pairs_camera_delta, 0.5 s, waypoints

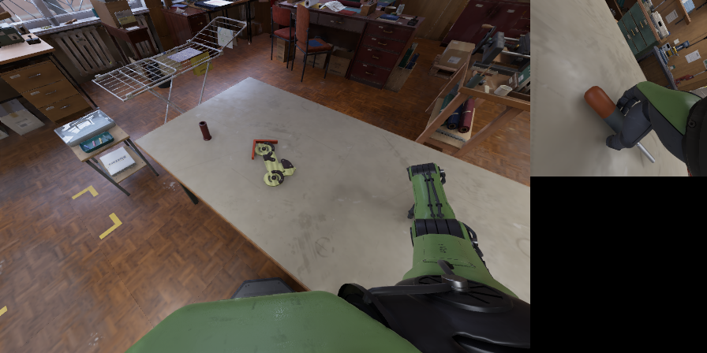R 616 167 700, -10 80 59, 94 27 -19, 52, tips 15 13 125, 24 79 125, 6 80 125, -10 41 66. Base. Head -5 54. Camera 1441, 0 -59 -81

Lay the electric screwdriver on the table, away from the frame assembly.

position x=+1 y=-37 z=-50 rotation rx=-2.5 ry=+2.1 rz=+2.6 grip=+1 thumb thumb_x=+0 thumb_y=+0 thumb_z=+0 index index_x=+0 index_y=+1 index_z=+1 middle middle_x=+0 middle_y=+1 middle_z=+0 ring ring_x=+0 ring_y=+0 ring_z=+0 | base forward=+0 left=+0 turn_left=+0.0
